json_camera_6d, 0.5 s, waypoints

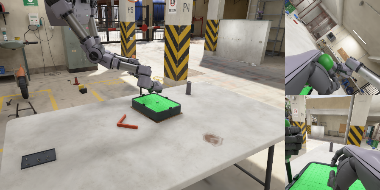R 77 -26 1425, -6 53 84, 85 -42 33, 1, tips 15 35 108, 22 58 110, 5 44 74, -11 40 66, -27 38 59. L -27 -133 1429, -29 33 -90, -96 -8 28, 0, tips 15 -23 124, 19 -29 115, 5 -43 77, -11 -39 75, -27 -36 73. Base. Camera 641, -1 -93 -37
{"right": {"position": [0.077, -0.026, 1.425], "rotation": [-0.530, -0.733, 0.426, 0.846, -0.421, 0.327], "gripper": 0.001, "thumb": [0.015, 0.035, 0.108], "index": [0.022, 0.058, 0.110], "middle": [0.005, 0.044, 0.074], "ring": [-0.011, 0.040, 0.066], "little": [-0.027, 0.038, 0.059]}, "left": {"position": [-0.027, -0.133, 1.429], "rotation": [-0.016, -0.941, -0.337, -0.957, -0.083, 0.278], "gripper": 0.000, "thumb": [0.015, -0.023, 0.124], "index": [0.019, -0.029, 0.115], "middle": [0.005, -0.043, 0.077], "ring": [-0.011, -0.039, 0.075], "little": [-0.027, -0.036, 0.073]}, "base": [0.000, 0.000, 0.000]}

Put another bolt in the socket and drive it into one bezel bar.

{"right": {"position": [0.077, -0.023, 1.427], "rotation": [-0.530, -0.733, 0.426, 0.846, -0.421, 0.327], "gripper": 0.001, "thumb": [0.015, 0.035, 0.109], "index": [0.022, 0.058, 0.110], "middle": [0.005, 0.044, 0.074], "ring": [-0.011, 0.040, 0.067], "little": [-0.027, 0.038, 0.059]}, "left": {"position": [-0.027, -0.130, 1.430], "rotation": [-0.018, -0.939, -0.343, -0.957, -0.083, 0.278], "gripper": 0.000, "thumb": [0.019, -0.039, 0.120], "index": [0.018, -0.013, 0.101], "middle": [0.005, -0.043, 0.074], "ring": [-0.011, -0.041, 0.066], "little": [-0.027, -0.037, 0.059]}, "base": [0.000, 0.000, 0.000]}
